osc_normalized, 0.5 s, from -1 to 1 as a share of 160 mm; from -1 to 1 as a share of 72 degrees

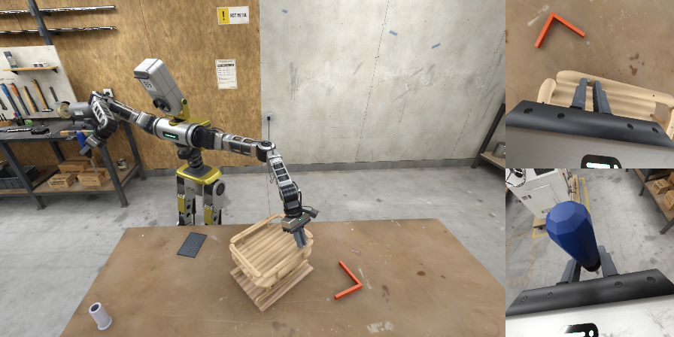R 403 -304 438, 43 -67 -60, -84 -54 0, 32. L 233 796 211, 14 36 -92, 95 -31 3, 13. Base. Camera 880 1003 944, -72 -47 -51, -52 85 -4

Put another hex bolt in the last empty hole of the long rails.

[0.000, 0.000, 0.000, 0.000, 0.000, 0.000, 0.60, 0.209, -0.136, 0.211, -0.011, -0.033, -0.075, 0.76, 0.000, 0.000, 0.000]
